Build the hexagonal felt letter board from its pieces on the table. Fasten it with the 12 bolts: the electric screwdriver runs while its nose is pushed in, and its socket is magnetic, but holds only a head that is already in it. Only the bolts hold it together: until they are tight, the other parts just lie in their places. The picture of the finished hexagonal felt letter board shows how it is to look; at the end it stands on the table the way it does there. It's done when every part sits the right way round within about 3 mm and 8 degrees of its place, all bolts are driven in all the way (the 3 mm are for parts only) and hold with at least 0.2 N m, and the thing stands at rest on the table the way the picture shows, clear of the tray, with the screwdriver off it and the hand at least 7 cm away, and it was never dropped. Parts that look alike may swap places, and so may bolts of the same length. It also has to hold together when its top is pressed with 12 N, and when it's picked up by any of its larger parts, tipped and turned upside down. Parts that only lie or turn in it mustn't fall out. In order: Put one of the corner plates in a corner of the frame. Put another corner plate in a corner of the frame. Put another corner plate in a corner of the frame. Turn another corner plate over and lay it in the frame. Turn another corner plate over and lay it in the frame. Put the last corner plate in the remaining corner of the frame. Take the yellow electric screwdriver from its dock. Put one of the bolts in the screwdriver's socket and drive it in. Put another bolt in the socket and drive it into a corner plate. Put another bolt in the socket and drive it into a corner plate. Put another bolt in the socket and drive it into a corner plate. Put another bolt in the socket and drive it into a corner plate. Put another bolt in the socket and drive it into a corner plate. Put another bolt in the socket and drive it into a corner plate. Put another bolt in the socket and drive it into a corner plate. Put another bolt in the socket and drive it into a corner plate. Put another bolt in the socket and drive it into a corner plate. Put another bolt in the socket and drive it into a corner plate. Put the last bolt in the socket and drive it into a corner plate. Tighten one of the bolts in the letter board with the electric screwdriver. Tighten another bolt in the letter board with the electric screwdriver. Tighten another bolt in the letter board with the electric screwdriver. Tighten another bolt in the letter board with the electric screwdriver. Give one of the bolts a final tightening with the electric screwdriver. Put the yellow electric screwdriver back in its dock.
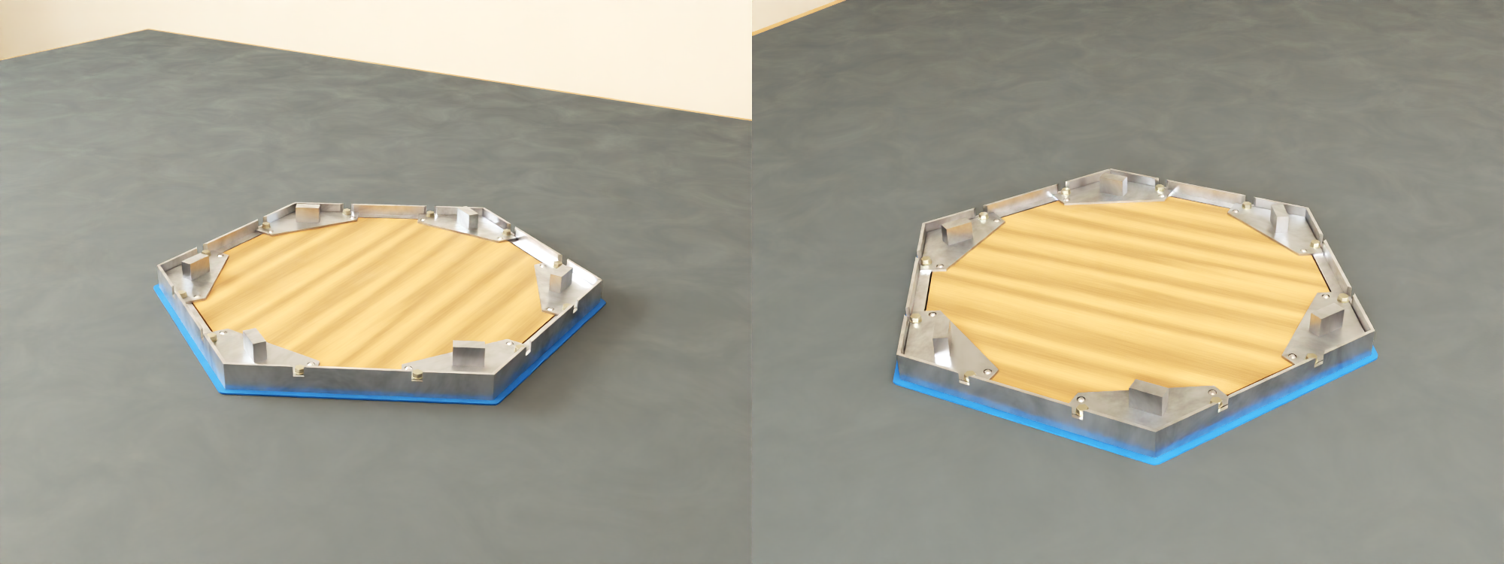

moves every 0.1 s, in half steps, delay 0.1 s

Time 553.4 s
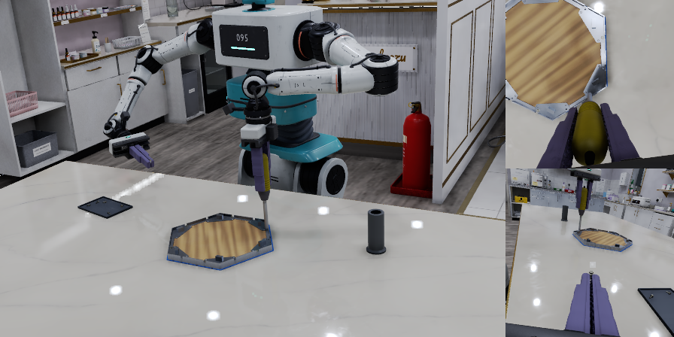C519 R404656728557523421419500441002e397586825 L489641628502600499539500592034e567573626

L499496501
L499496501
hold
hold
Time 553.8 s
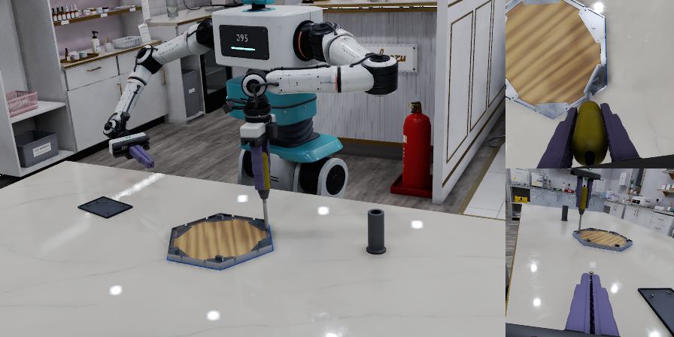C519 R404656728557523421419500441002e397586825 L489640628502600499540500592034e567573626

hold
hold
L500502500
L501512501
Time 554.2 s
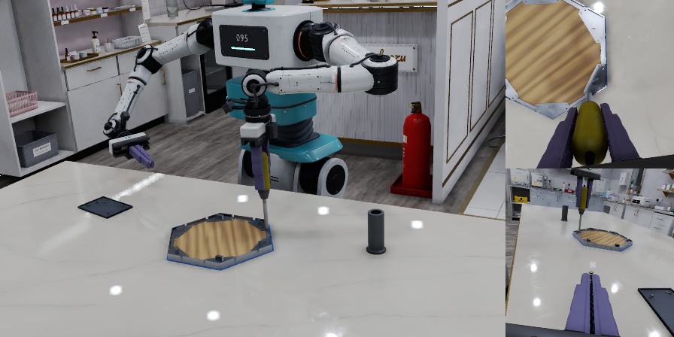C519 R404656728557523421419500441002e397586825 L489640628502600499540500592034e567573626

L500520503
L499508501
L499496501
L499494501
